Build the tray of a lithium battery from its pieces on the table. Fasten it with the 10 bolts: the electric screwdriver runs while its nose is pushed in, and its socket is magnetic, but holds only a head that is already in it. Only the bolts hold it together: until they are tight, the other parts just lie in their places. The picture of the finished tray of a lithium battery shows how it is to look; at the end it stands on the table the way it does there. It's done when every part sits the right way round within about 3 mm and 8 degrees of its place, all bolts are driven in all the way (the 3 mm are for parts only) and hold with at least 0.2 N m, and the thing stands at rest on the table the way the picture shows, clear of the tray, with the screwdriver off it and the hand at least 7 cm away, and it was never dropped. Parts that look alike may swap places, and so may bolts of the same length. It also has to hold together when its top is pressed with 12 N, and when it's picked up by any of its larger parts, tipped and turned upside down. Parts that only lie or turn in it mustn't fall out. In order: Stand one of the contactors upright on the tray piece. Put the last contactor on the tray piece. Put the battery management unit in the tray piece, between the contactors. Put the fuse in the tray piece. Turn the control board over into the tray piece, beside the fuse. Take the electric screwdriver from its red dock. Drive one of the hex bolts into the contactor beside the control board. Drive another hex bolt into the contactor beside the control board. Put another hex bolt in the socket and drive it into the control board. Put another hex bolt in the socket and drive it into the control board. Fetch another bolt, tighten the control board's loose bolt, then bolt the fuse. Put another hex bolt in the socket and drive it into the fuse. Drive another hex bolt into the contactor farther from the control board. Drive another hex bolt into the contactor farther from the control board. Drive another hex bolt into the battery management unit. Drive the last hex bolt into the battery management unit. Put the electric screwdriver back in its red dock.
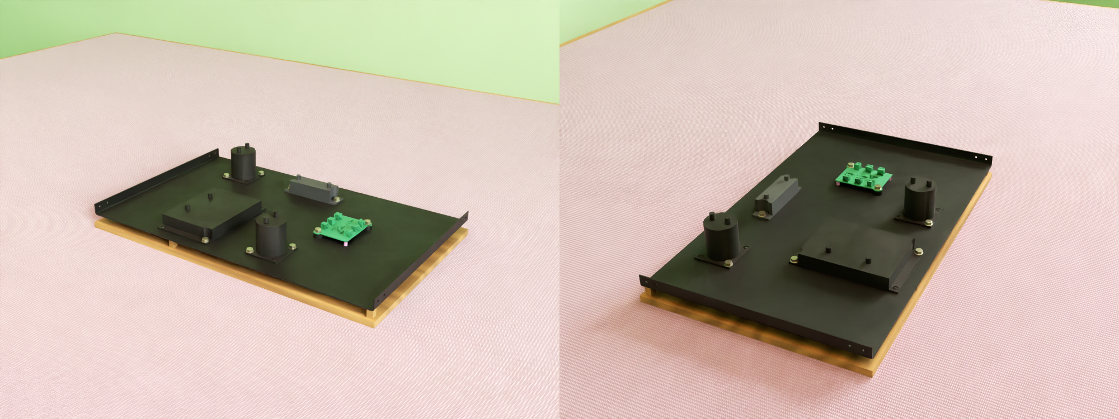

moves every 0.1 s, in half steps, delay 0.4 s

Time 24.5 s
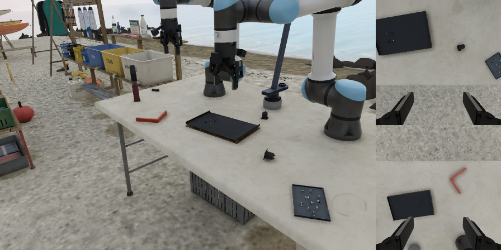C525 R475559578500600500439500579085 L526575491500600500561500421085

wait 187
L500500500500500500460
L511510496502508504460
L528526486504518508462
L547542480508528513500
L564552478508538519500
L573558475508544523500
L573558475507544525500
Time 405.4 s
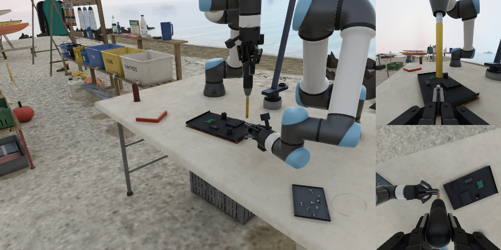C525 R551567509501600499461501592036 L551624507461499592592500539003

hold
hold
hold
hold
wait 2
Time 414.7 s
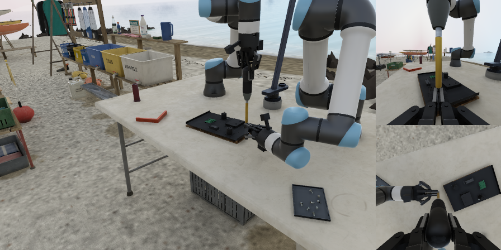C525 R550571509501600500461501592036 L551624507461500592592500539003

R500508500
R500508500
R500510500
hold
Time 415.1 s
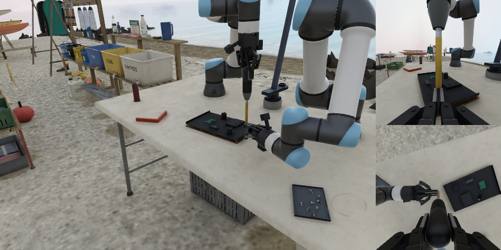C525 R550571510501600499461501592036 L551624507461500592592500539003

hold
hold
R500506500
hold
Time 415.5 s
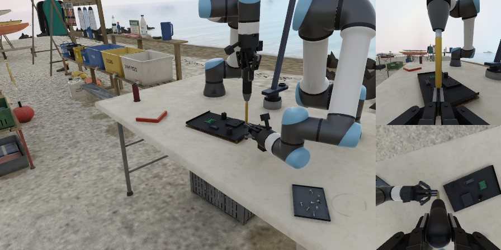C525 R550572510501600499461501592036 L551624507461500592592500539003

R500502500
R500498500
R500498500
R500498500
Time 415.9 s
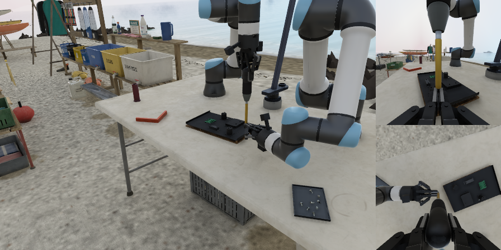C525 R550573510501600499461501592036 L551624507461500592592500539003

R500498500
hold
hold
hold
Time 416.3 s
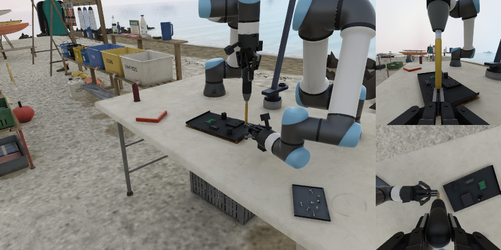C525 R550572510501600499461501592036 L551624507461500592592500539003

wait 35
R500498500 L500500500500500500514
R501498498 L500500500500500500505
R501496498
hold
hold
hold
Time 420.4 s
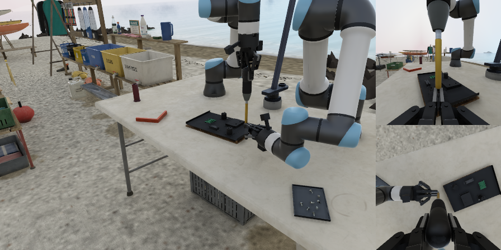C525 R550572510501600499461501592036 L551624507461500592592500539007

L501500498
R500496500 L501500496
R500494500 L503500490
R500490500 L508500479
R498488503 L515500464493502500500
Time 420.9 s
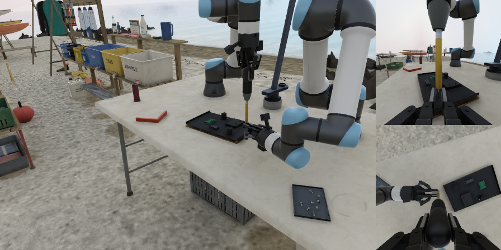C525 R550572510501600499461501592036 L551624507461500592592500539011

R495488514 L519502442480502500500
R488490533 L523506422467502501500
R480498560 L522510409458502499500
R475506581 L523512402451504499500
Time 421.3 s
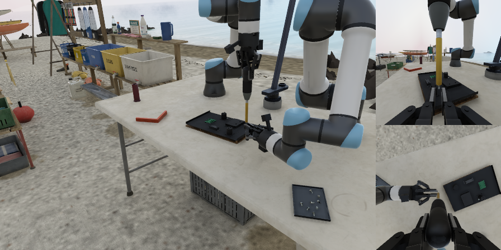C525 R550571510501600499461501592036 L553624503461500592592500539011

R474514593 L525512396447506498500
R473516597 L528510396446508495500
R473514597 L528508399448510496500
R471514596 L528508396446512495500
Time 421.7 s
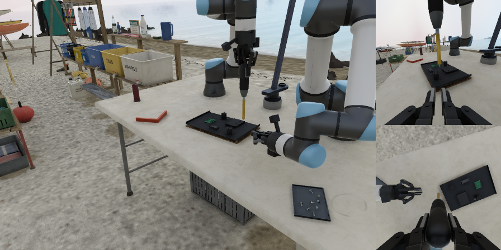C525 R548570517501600499461501592036 L557625488462519590592508537011

R470516597 L526508397448512493500
R470516597 L525504396448512493500
R470516597 L525506396449514492500
R471516593 L523506395450516490500
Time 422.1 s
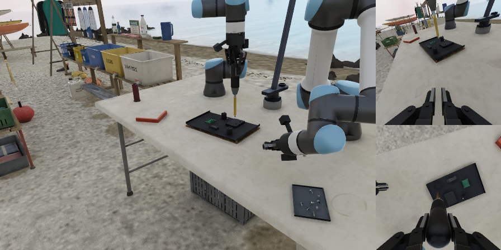C525 R542574538501600499461502592036 L563627465467553578594519526011

R476516587 L526508395448518489500
R480518570 L529508394450518487500
R485528544 L530506393451518486500
R492534521 L529508394452518487500
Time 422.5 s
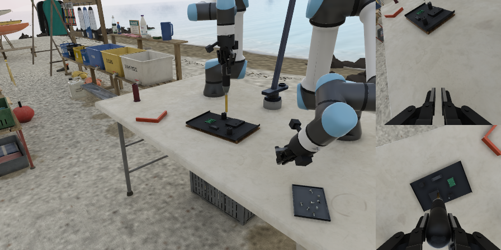C525 R535578560501600499461502592036 L569629443477580556597522509011

R494532508 L523514405458516486500
R496526502 L516518422465514487500
R500516500 L508520456479508492500
R501506498 L503520482488504496500
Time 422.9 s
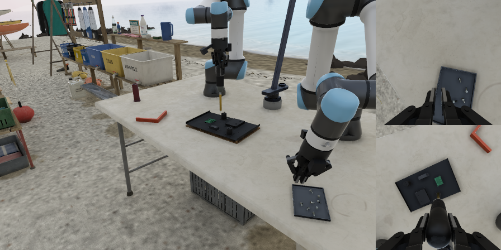C525 R530585575501600499461501592036 L576630416491597522599512488011

hold
R502500501 L500504500
hold
R500498500
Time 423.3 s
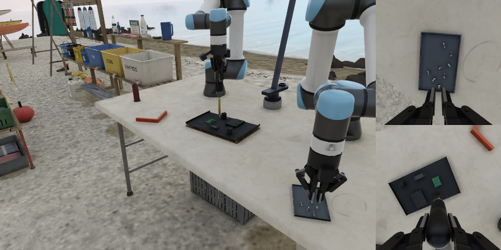C525 R530590576501600499461501592036 L579633403499600504598502479011

hold
hold
hold
hold
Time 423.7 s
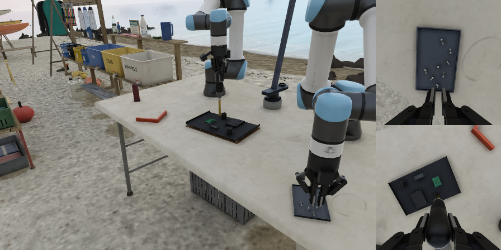C525 R530590576501600499461501592036 L579635402500600501598500478011

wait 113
R501500498 L498508499
R501502498 L497516500
R503504500 L497524500
R503504500 L497524500
R501504498 L497522500
R500504497 L497518500
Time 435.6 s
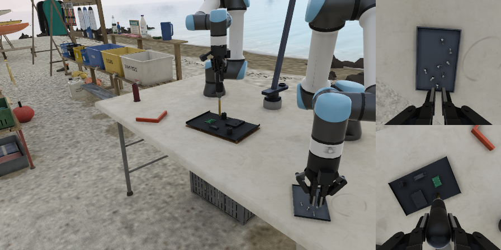C525 R530590576501600499461501592036 L579636402500600501598500478011

R500504500 L500514500
R500502500 L500510500
L500506500
L500506500
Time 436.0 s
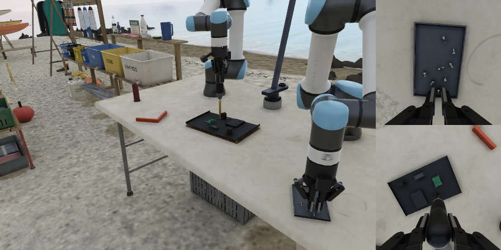C525 R530592576501600499461501592036 L579641403500600501598500478011

hold
hold
hold
hold
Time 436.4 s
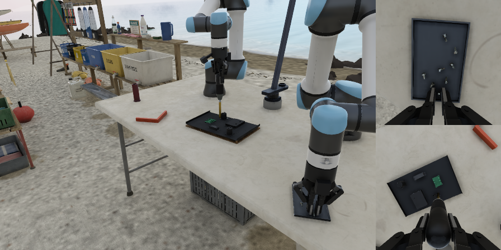C525 R530593575501600499461501592036 L578643403500600501598500478011

hold
hold
hold
hold
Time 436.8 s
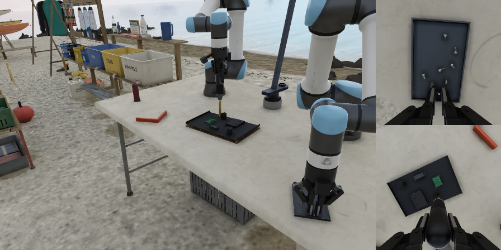C525 R530593575501600499461501592036 L578643402500600501598501478011

hold
hold
hold
hold
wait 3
